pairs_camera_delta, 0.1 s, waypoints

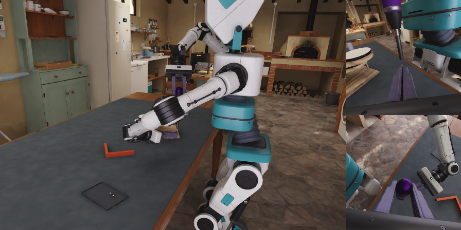R 29 -83 1189, 1 94 -35, -100 -2 -7, 35. L 7 97 1237, 72 9 69, 65 24 -72, 2. Base. Camera 1311, 4 -96 -29

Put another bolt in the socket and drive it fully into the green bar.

R: position x=+0 y=-1 z=+0 rotation rx=-0.1 ry=+0.0 rz=+0.1 grip=-10 | L: position x=+4 y=-3 z=+3 rotation rx=-0.1 ry=-0.2 rz=+0.1 grip=-2 | base forward=+0 left=+0 turn_left=+0.0
